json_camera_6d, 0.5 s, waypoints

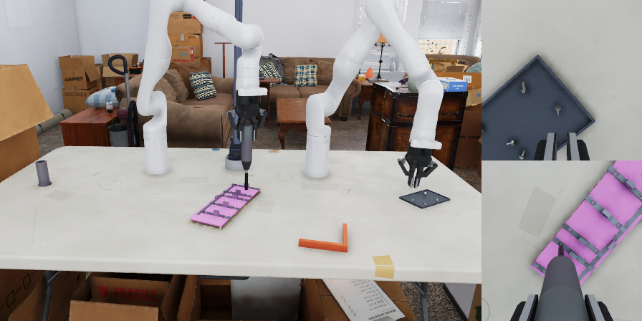R 20 -89 1300, -1 94 34, -97 7 -23, 38. L 600 69 1356, -3 94 34, -98 -9 19, 8. Camera 585, 0 -94 -33
{"right": {"position": [0.020, -0.089, 1.300], "rotation": [0.245, 0.328, -0.912, -0.969, 0.071, -0.235], "gripper": 0.038}, "left": {"position": [0.600, 0.069, 1.356], "rotation": [-0.209, 0.328, -0.921, -0.978, -0.095, 0.188], "gripper": 0.008}}

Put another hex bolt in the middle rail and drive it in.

{"right": {"position": [0.020, -0.090, 1.299], "rotation": [0.245, 0.328, -0.912, -0.969, 0.070, -0.235], "gripper": 0.028}, "left": {"position": [0.601, 0.098, 1.367], "rotation": [-0.179, 0.321, -0.930, -0.984, -0.065, 0.167], "gripper": 0.009}}
